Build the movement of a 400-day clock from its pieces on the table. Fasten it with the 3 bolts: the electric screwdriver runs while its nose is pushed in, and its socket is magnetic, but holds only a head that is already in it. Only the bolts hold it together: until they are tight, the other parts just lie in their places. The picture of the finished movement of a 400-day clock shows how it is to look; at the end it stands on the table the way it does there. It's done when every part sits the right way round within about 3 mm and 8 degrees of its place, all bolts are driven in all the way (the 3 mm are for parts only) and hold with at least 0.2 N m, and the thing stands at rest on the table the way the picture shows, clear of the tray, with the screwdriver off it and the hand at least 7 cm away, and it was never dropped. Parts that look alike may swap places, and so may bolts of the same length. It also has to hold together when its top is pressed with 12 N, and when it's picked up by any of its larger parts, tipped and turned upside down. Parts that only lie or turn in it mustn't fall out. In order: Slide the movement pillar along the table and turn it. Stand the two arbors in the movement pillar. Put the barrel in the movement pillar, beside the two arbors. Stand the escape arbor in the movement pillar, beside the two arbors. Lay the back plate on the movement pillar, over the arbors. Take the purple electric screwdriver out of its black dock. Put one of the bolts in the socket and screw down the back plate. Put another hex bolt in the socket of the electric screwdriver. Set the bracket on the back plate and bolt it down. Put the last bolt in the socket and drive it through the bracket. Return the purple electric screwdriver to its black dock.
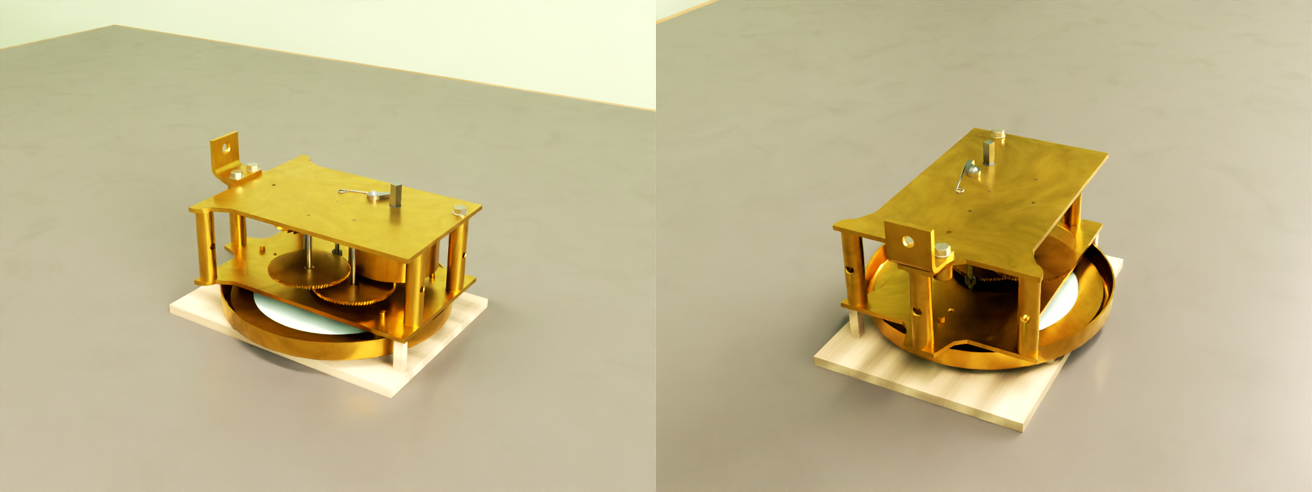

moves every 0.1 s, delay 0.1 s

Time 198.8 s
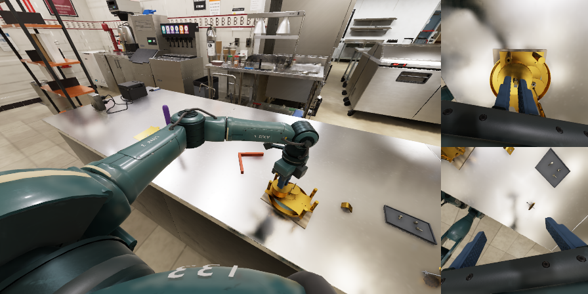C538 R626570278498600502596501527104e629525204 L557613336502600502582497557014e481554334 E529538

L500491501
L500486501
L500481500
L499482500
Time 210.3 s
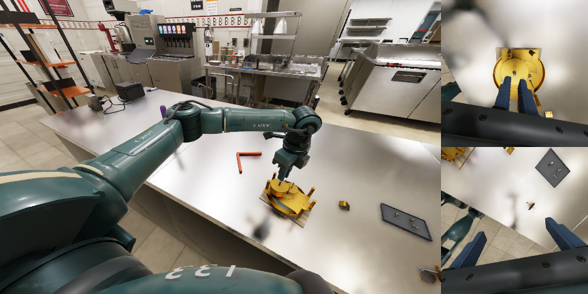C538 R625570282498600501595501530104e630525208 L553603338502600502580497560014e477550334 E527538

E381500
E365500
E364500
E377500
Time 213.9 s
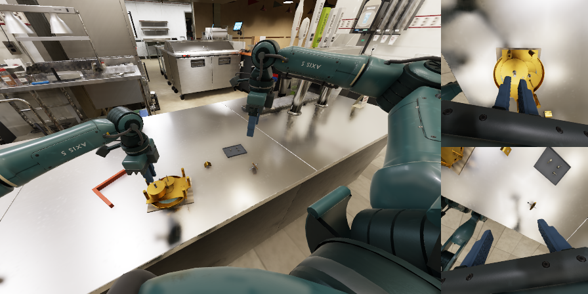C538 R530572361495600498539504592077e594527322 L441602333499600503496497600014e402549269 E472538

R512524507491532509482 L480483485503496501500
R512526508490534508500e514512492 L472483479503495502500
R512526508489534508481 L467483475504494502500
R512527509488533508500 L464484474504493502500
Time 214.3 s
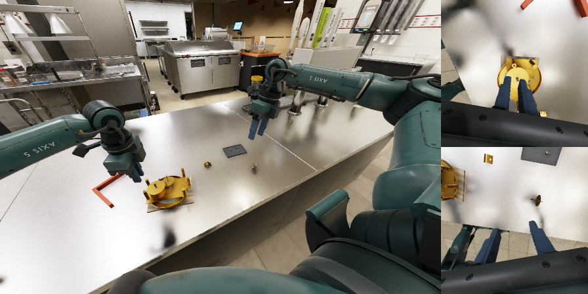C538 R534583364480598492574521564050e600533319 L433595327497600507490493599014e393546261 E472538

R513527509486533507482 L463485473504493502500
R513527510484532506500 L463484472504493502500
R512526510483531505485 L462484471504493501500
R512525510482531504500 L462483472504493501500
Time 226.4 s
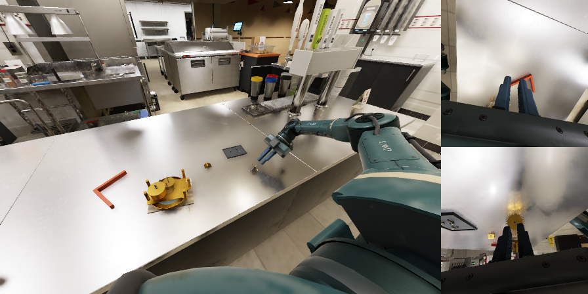C538 R546626375434570473548512413011e593553325 L375570282483594530456465583014e372542195 E472538

R490511496
R494507497
R496504498
R498502499
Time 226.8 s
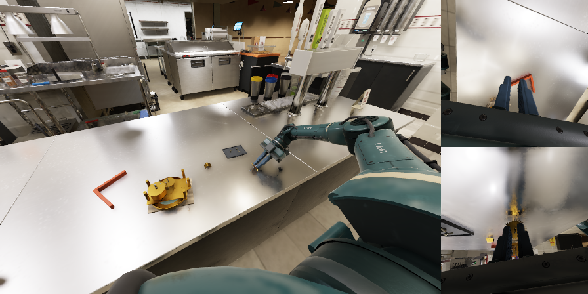C538 R542630374433569473548512413011e591555326 L375570282483594530456465583014e372542195 E472538

hold
hold
R500500500500500499489
hold
hold
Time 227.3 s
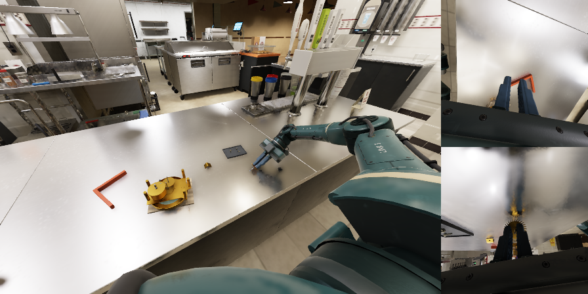C538 R542630373434570473548511413004e591555326 L375570282483594530456465583014e372542195 E472538

hold
hold
hold
hold
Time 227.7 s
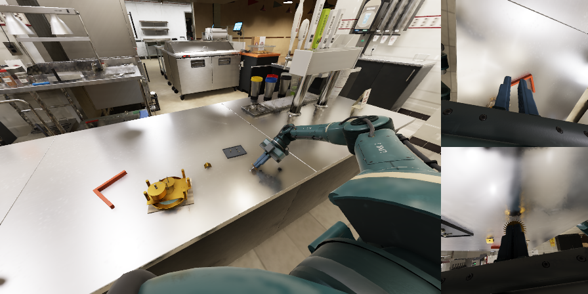C538 R542630373434570473548511413001e591554326 L375570282483594530456465583014e372542195 E472538

hold
hold
hold
hold
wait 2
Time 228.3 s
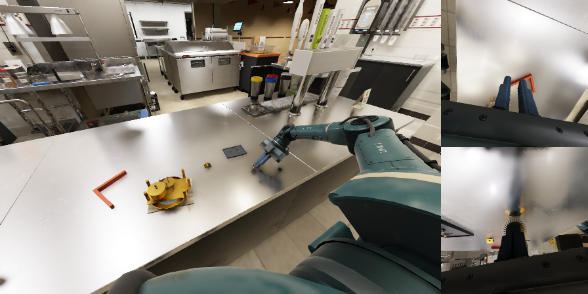C538 R542630373434570473548511413001e591554326 L375570282483594530456465583014e372542195 E472538

hold
hold
hold
hold
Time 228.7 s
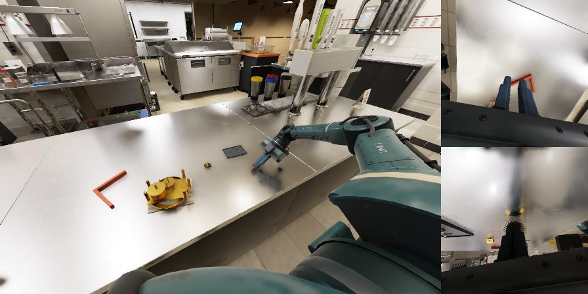C538 R542630373434570473548511413001e591554326 L375570282483594530456465583014e372542195 E472538

hold
hold
hold
hold
hold
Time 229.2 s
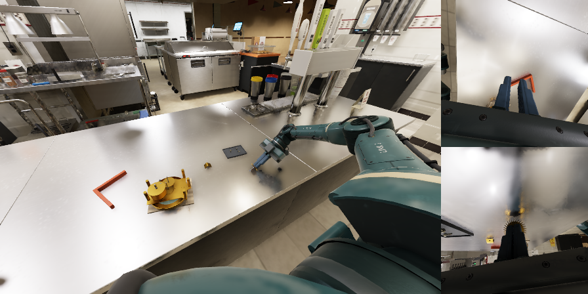C538 R542630373434570473548511413001e591554326 L375570282483594530456465583014e372542195 E472538

hold
hold
hold
hold
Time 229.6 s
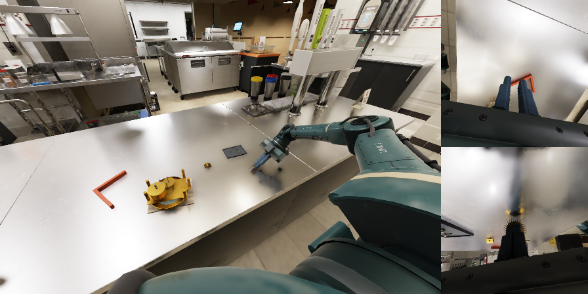C538 R542630373434570473548511413001e591554326 L375570282483594530456465583014e372542195 E472538

hold
hold
hold
hold
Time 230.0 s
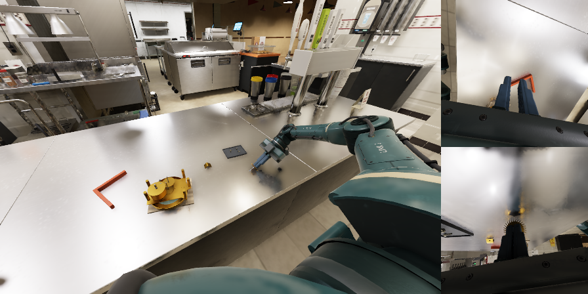C538 R542630373434570473548511413001e591554326 L375570282483594530456465583014e372542195 E472538

hold
hold
hold
hold
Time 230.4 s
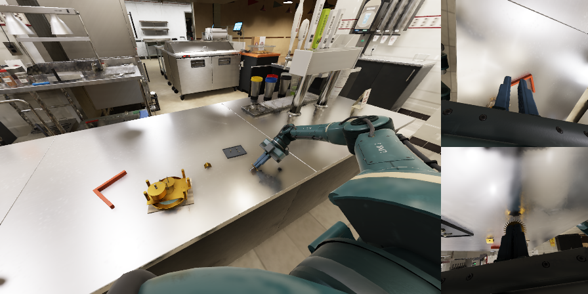C538 R542630373434570473548511413001e591554326 L375570282483594530456465583014e372542195 E472538

hold
hold
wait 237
R500499500
R500497500
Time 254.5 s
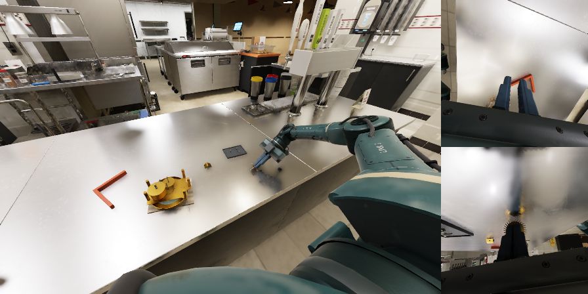C538 R542630373434570473548511413001e591554326 L375570282483594530456465583014e372542195 E472538

R501492500
R500487500501499501500
R498483499504497501500
R495480498508492501500
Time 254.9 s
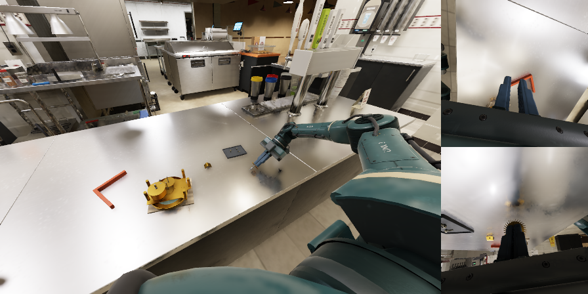C538 R542627373434570473548512413001e593553325 L375570282483594530456465583014e372542195 E472538

R492478497514485503500
R489476496519479504500
R488475495523473505500
R486475494525470505500
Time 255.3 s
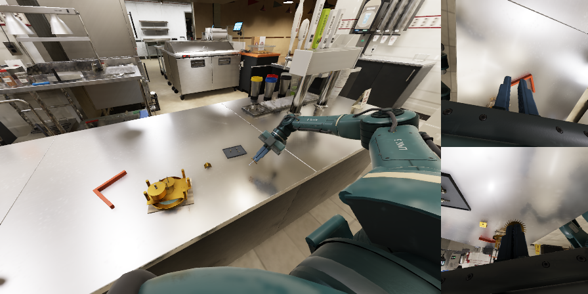C538 R539617372436573474564530429001e597548323 L375570282483594530456466583014e372542195 E472538

R485475494526469505500
R485474494525468506500
R486474494523467505500e500489500
R486476494523467505500 Le500500501
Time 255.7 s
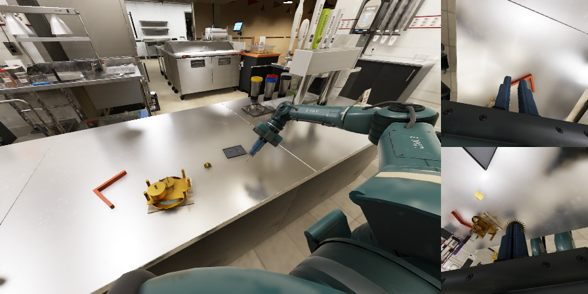C538 R533607370443578474582554482001e599545321 L375570282483594530456465583014e372542195 E472538

R484480492522467505500e497492502
R482486491521468505500
R477490491520467505500
R475496490519466505500
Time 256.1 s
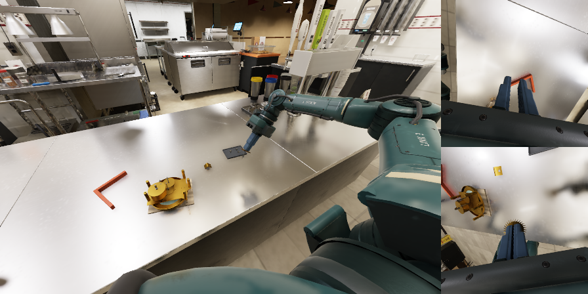C538 R526599367450583475572556541001e598542322 L375571282483594530456465583014e372543195 E472538

R473499490518465504500
R472500489518464504500
R471500489518463505500e483495510
R472501489517463505500
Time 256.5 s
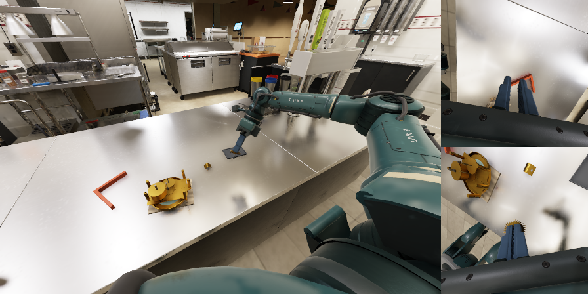C538 R514598362458587474534541585001e592542326 L375571282483594530456466583014e372543195 E472538

R472500489516463504500
R472500489515463504500
R473500489514462504500
R473500490513461504500e475496510
